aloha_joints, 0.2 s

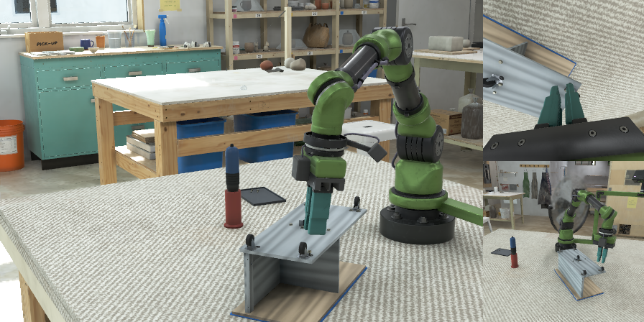R joints -29 38 4 68 -33 86 27, 463 253 173, 9 -5 -99, 30 95 -2, 12. Camera 1086 1149 540, -46 -85 -23, -88 48 -2
[-0.500, 0.655, 0.067, 1.185, -0.576, 1.493, 0.463, 0.13]

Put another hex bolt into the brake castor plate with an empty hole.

[-0.476, 0.591, 0.035, 1.221, -0.580, 1.585, 0.487, 0.13]
